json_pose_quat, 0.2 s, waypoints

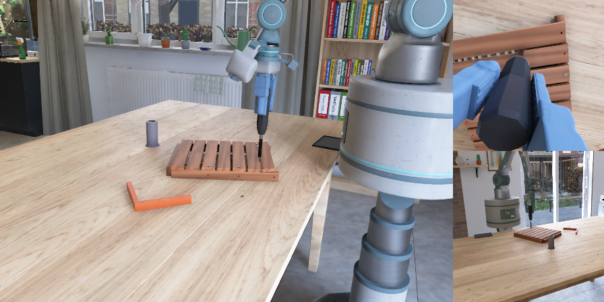R 383 136 184, 3 0 -100, 6 100 0, 29. Base. Camera 65 1122 405, 37 -87 -32, -92 -40 3
{"arm": {"position": [0.383, 0.136, 0.184], "rotation": [0.017, 0.030, 0.999, 0.002], "gripper": 0.029}, "base": [0.000, 0.000, 0.000]}

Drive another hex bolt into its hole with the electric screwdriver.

{"arm": {"position": [0.382, 0.136, 0.183], "gripper": 0.000}, "base": [0.000, -0.001, 0.000]}
